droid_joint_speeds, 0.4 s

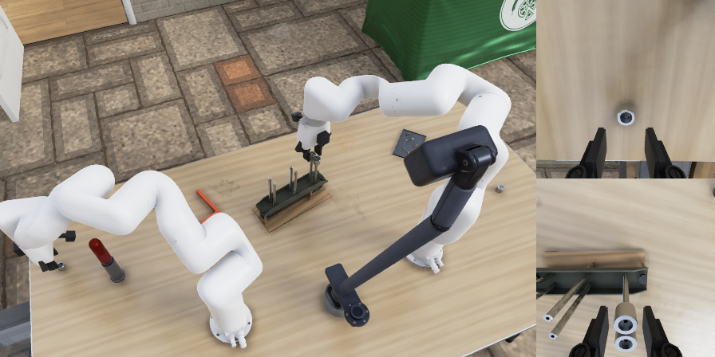R joints 44 -5 -9 125 -1 61 23, 418 -82 218, -1 0 -100, 22 -98 0, 37. L joints -25 39 -33 96 25 53 -158, 424 801 74, 1 0 -100, -100 0 -1, 42. Camera -383 346 1256, 57 -19 -80, -35 -94 -2

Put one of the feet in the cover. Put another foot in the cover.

[0.00, -0.02, 0.00, -0.04, 0.00, 0.06, 0.00, 0.57, 0.00, 0.01, 0.02, 0.04, 0.01, -0.05, 0.00, 0.53]
